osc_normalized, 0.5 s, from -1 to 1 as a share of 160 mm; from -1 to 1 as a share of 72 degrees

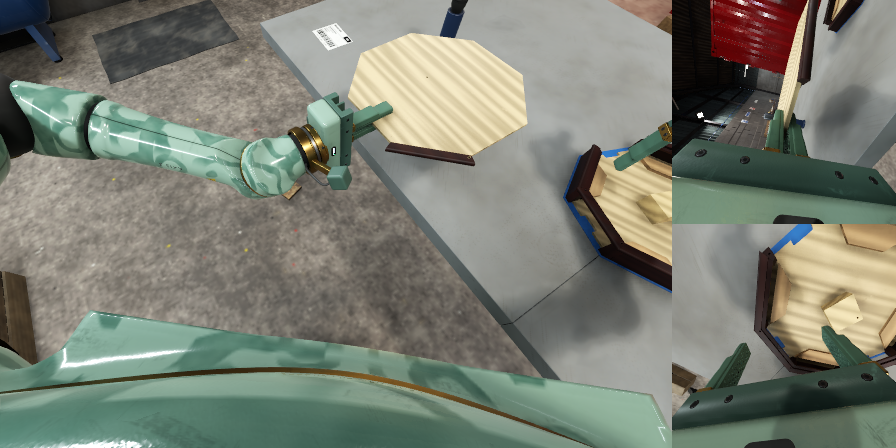R 520 -478 114, 1 9 -100, -4 -100 -9, 100. L 526 -18 166, 64 -77 0, -2 -1 -100, 4. Base. Camera 170 8 491, 43 6 -90, 14 -99 0

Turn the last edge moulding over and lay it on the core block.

[0.000, 0.000, 0.000, 0.000, 0.000, 0.000, -0.82, -0.004, 0.000, -0.480, 0.009, -0.010, 0.000, 1.00, 0.000, 0.000, 0.000]
